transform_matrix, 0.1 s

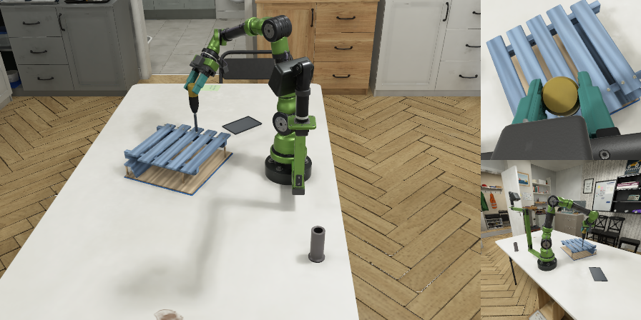R 355 -130 277, 45 55 -70, 77 -64 -1, 36. Camera 27 1501 971, 8 -85 -52, -100 -8 -3
matrix: 0.454 0.767 0.454 0.355 0.535 -0.642 0.549 -0.130 0.712 -0.006 -0.702 0.277; gripper: 0.036

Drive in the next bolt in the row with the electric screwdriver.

matrix: 0.452 0.767 0.455 0.354 0.539 -0.641 0.546 -0.130 0.711 -0.002 -0.703 0.272; gripper: 0.000
